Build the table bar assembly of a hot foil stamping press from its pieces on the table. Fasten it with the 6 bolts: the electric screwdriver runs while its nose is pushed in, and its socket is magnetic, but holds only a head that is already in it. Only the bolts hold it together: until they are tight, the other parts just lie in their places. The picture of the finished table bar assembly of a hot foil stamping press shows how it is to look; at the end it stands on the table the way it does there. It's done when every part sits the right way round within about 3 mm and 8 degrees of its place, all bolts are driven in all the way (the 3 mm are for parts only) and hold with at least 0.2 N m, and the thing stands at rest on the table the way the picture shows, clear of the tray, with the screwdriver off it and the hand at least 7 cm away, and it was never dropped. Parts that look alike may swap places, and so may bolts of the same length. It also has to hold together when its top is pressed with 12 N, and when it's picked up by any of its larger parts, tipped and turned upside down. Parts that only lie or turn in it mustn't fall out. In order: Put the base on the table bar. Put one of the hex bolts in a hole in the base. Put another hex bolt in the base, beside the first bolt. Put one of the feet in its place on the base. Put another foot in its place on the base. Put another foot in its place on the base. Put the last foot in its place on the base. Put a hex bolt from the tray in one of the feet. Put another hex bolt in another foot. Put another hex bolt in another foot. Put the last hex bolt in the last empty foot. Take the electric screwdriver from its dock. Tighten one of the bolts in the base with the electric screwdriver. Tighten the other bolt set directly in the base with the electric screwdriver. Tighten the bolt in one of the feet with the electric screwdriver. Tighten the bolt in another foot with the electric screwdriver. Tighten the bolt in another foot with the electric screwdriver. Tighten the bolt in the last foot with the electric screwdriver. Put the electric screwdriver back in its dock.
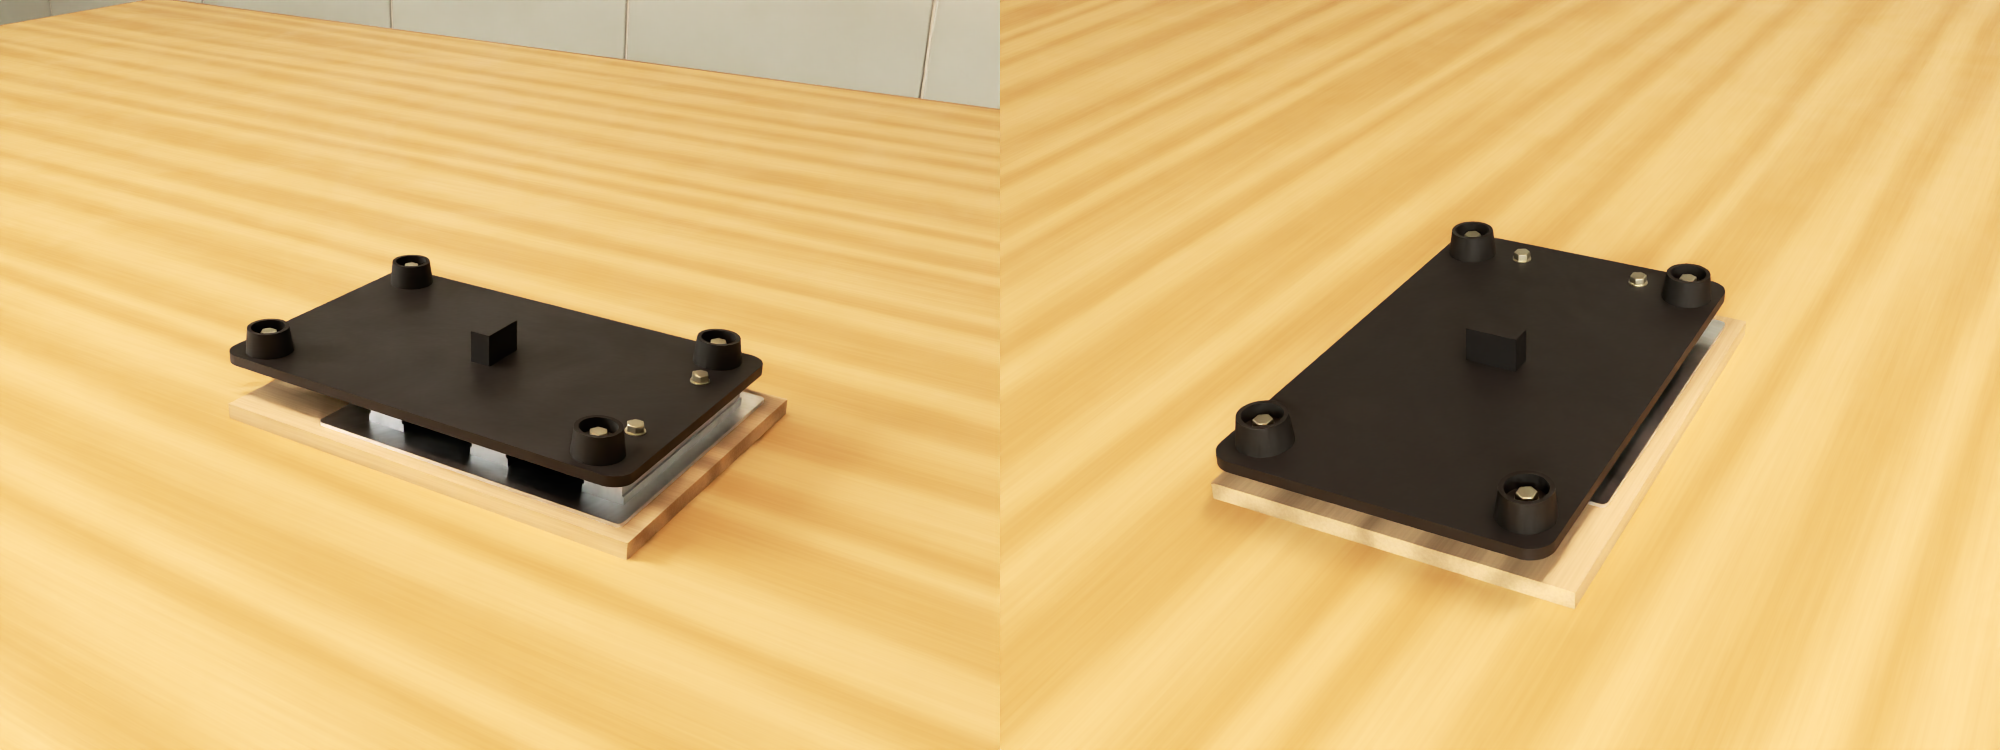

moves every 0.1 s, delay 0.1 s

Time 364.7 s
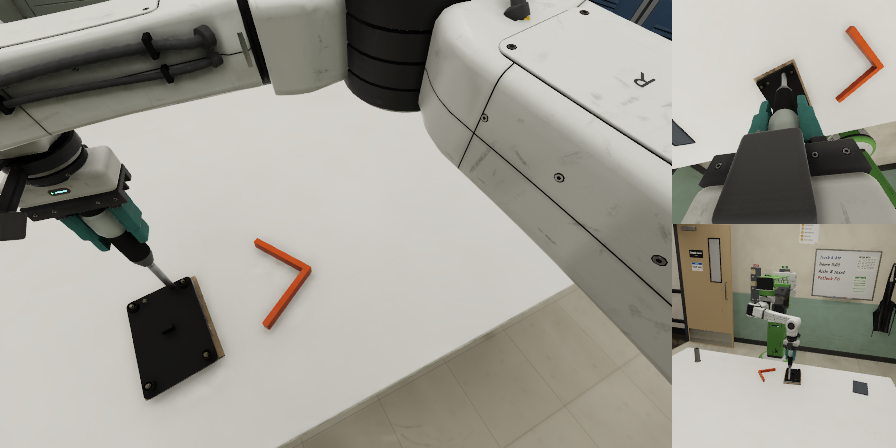C552 R430585308500600500595500530038e516518307 E475552

hold
R500504500
hold
R500505500
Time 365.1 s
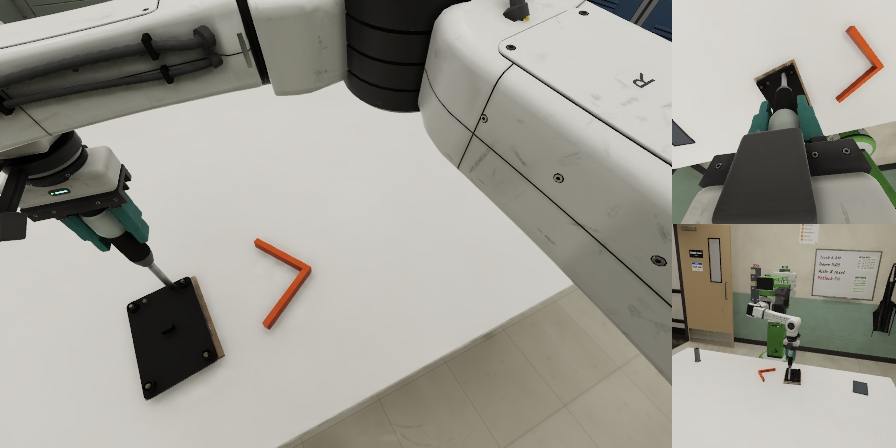C552 R430585309500600500595500530038e516518307 E475552

hold
R501504500
hold
hold
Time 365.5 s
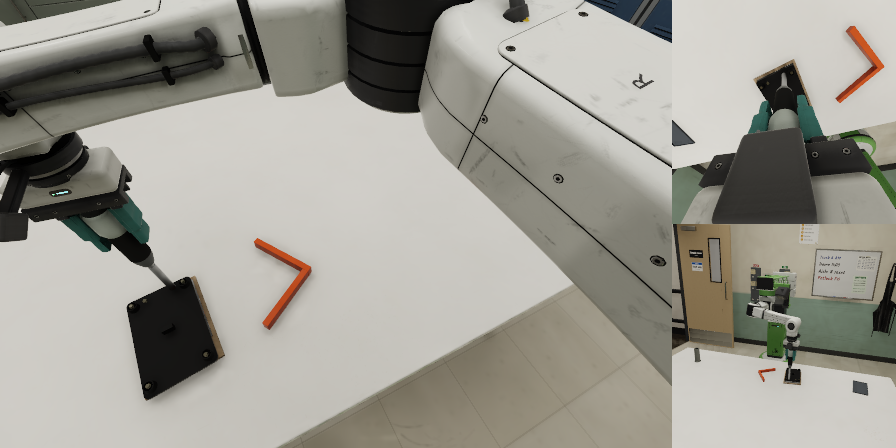C552 R430585308500600500595500530038e516518307 E475552

hold
hold
hold
hold
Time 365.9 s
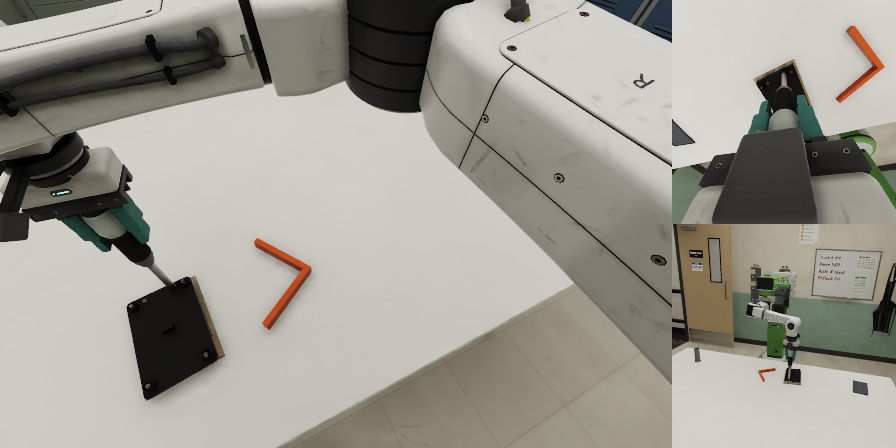C552 R430585309500600500595500530038e516518308 E475552

hold
hold
hold
R500504500
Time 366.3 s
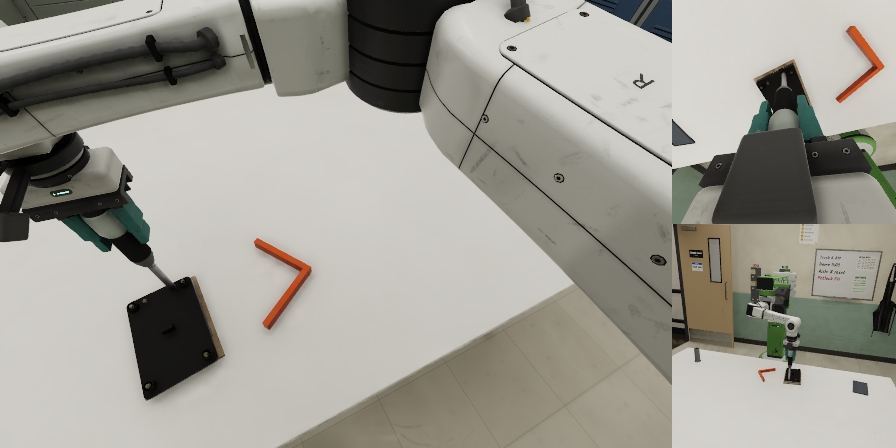C552 R430585309500600500595500530038e516518308 E475552

hold
hold
R501504500
Re500499500
